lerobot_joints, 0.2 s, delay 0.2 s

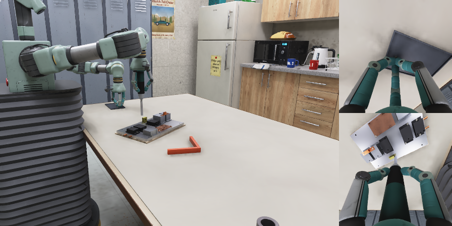R joints 104 42 -92 106 -116 113 60, 481 -199 198, 2 2 -100, -84 54 -1, 27, tips 0 -22 146, 19 10 146, -17 11 145. L joints 72 41 -78 99 -140 112 158, 508 223 17, 0 1 -100, -76 66 0, 0, tips 0 6 146, 5 -2 145, -6 -4 146. Torso joints 274. Base. Camera -12 -1334 421, 48 83 -27, 87 -50 1
{"right_j1.pos": 104.3, "right_j2.pos": 42.3, "right_j3.pos": -92.3, "right_j4.pos": 105.9, "right_j5.pos": -115.5, "right_j6.pos": 112.9, "right_j7.pos": 59.6, "right_grip.pos": 19, "right_thumb_x.pos": 0.0, "right_thumb_y.pos": -22.2, "right_thumb_z.pos": 146.0, "right_index_x.pos": 19.2, "right_index_y.pos": 10.3, "right_index_z.pos": 146.0, "right_middle_x.pos": -16.8, "right_middle_y.pos": 11.4, "right_middle_z.pos": 145.4, "left_j1.pos": 72.1, "left_j2.pos": 41.2, "left_j3.pos": -78.3, "left_j4.pos": 98.5, "left_j5.pos": -140.3, "left_j6.pos": 111.9, "left_j7.pos": 158.2, "left_grip.pos": 0, "left_thumb_x.pos": 0.0, "left_thumb_y.pos": 5.6, "left_thumb_z.pos": 145.9, "left_index_x.pos": 5.3, "left_index_y.pos": -1.7, "left_index_z.pos": 145.5, "left_middle_x.pos": -6.2, "left_middle_y.pos": -3.7, "left_middle_z.pos": 146.2, "t1.pos": 274.3, "forward.pos": 0.0, "left.pos": 0.0, "turn_left.pos": 0.0}

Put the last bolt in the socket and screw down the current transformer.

{"right_j1.pos": 104.5, "right_j2.pos": 42.4, "right_j3.pos": -92.2, "right_j4.pos": 106.0, "right_j5.pos": -115.4, "right_j6.pos": 113.0, "right_j7.pos": 59.6, "right_grip.pos": 9, "right_thumb_x.pos": 0.0, "right_thumb_y.pos": 8.9, "right_thumb_z.pos": 127.9, "right_index_x.pos": -16.9, "right_index_y.pos": -10.6, "right_index_z.pos": 117.0, "right_middle_x.pos": 18.1, "right_middle_y.pos": -10.6, "right_middle_z.pos": 114.3, "left_j1.pos": 72.5, "left_j2.pos": 41.3, "left_j3.pos": -78.3, "left_j4.pos": 98.8, "left_j5.pos": -140.1, "left_j6.pos": 112.3, "left_j7.pos": 158.3, "left_grip.pos": 17, "left_thumb_x.pos": 0.0, "left_thumb_y.pos": -14.9, "left_thumb_z.pos": 133.1, "left_index_x.pos": -19.3, "left_index_y.pos": 11.5, "left_index_z.pos": 125.8, "left_middle_x.pos": 19.6, "left_middle_y.pos": 11.2, "left_middle_z.pos": 125.3, "t1.pos": 274.4, "forward.pos": 0.0, "left.pos": 0.1, "turn_left.pos": 0.0}
